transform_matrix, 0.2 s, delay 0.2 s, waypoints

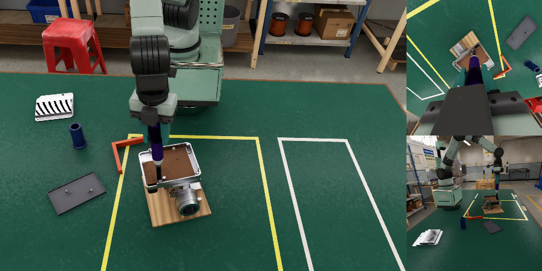R 503 -62 290, -1 1 -100, -18 -98 0, 35. Camera 1090 14 869, -72 4 -70, 1 100 5
matrix: 0.983 -0.182 -0.007 0.503 -0.182 -0.983 0.006 -0.062 -0.008 -0.005 -1.000 0.290; gripper: 0.035

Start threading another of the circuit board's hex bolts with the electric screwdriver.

matrix: 0.983 -0.183 -0.010 0.503 -0.182 -0.983 0.006 -0.062 -0.011 -0.004 -1.000 0.286; gripper: 0.027
